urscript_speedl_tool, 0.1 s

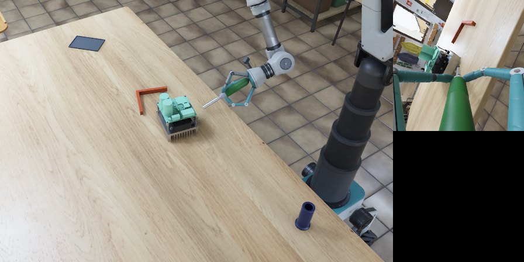R 100 1087 1235, -87 38 -30, 37 92 12, 22, tips 0 -17 165, 15 9 166, -16 10 166. Base. Camera 1141, 1 72 69, 100 -1 0

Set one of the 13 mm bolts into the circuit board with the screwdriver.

speedl(in_tool([0.000, 0.000, 0.000, 0.00, 0.00, 0.00]), a=5)
rq_move(244)
set_thumb([0.000, 0.000, 0.000])
set_index([0.000, 0.000, 0.000])
set_middle([0.000, 0.000, 0.000])
set_base([0.000, 0.000, 0.00])
